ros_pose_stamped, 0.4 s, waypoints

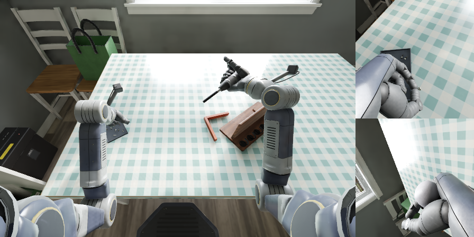R 605 -183 274, 76 59 27, 44 -16 -89, 2, tips 15 21 127, 20 32 115, 6 43 77, -10 38 75, -22 36 74. L 486 225 71, 16 -44 -88, -62 -74 26, 0, tips 18 -39 106, 19 -51 108, 7 -43 67, -10 -41 59, -21 -40 54. Base. Head 0 53. Camera 108 0 596, 60 0 -80, 0 -100 0
right_pose: {position: {x: 0.6047, y: -0.1833, z: 0.2738}, orientation: {x: -0.585, y: 0.153, z: -0.487, w: 0.630}}
right_gripper: {position: 0.0020}
right_thumb: {thumb_x: 0.0148, thumb_y: 0.0207, thumb_z: 0.1269}
right_index: {index_x: 0.0203, index_y: 0.0323, index_z: 0.1152}
right_middle: {middle_x: 0.0058, middle_y: 0.0431, middle_z: 0.0773}
right_ring: {ring_x: -0.0099, ring_y: 0.0380, ring_z: 0.0752}
right_little: {little_x: -0.0222, little_y: 0.0363, little_z: 0.0736}
left_pose: {position: {x: 0.4862, y: 0.2247, z: 0.0707}, orientation: {x: 0.921, y: -0.303, z: 0.152, w: 0.190}}
left_gripper: {position: 0.0000}
left_thumb: {thumb_x: 0.0178, thumb_y: -0.0387, thumb_z: 0.1064}
left_index: {index_x: 0.0192, index_y: -0.0514, index_z: 0.1076}
left_middle: {middle_x: 0.0068, middle_y: -0.0435, middle_z: 0.0666}
left_ring: {ring_x: -0.0097, ring_y: -0.0415, ring_z: 0.0594}
left_little: {little_x: -0.0213, little_y: -0.0403, little_z: 0.0538}
base: {forward: 0.0000, left: 0.0000, turn_left: 0.000}
head: {pan: 0.000, tilt: 0.925}

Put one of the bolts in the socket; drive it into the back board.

right_pose: {position: {x: 0.6047, y: -0.1831, z: 0.2744}, orientation: {x: -0.589, y: 0.152, z: -0.486, w: 0.628}}
right_gripper: {position: 0.0000}
right_thumb: {thumb_x: 0.0155, thumb_y: 0.0285, thumb_z: 0.1266}
right_index: {index_x: 0.0213, index_y: 0.0306, index_z: 0.1138}
right_middle: {middle_x: 0.0059, middle_y: 0.0429, middle_z: 0.0739}
right_ring: {ring_x: -0.0099, ring_y: 0.0401, ring_z: 0.0663}
right_little: {little_x: -0.0209, little_y: 0.0393, little_z: 0.0587}
left_pose: {position: {x: 0.4643, y: 0.1419, z: 0.0899}, orientation: {x: 0.868, y: -0.361, z: 0.174, w: 0.294}}
left_gripper: {position: 0.0008}
left_thumb: {thumb_x: 0.0179, thumb_y: -0.0405, thumb_z: 0.1059}
left_index: {index_x: 0.0197, index_y: -0.0474, index_z: 0.1047}
left_middle: {middle_x: 0.0068, middle_y: -0.0435, middle_z: 0.0671}
left_ring: {ring_x: -0.0097, ring_y: -0.0416, ring_z: 0.0593}
left_little: {little_x: -0.0211, little_y: -0.0404, little_z: 0.0537}
base: {forward: 0.0000, left: 0.0007, turn_left: 0.000}
